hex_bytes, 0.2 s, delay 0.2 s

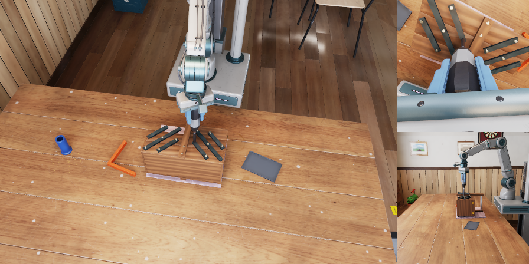R -8 850 701, -1 100 0, -94 -1 -35, 34. Base. Camera 1937, 0 80 60, 100 0 0

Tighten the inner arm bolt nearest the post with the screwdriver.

800800800800800800C7B800800800
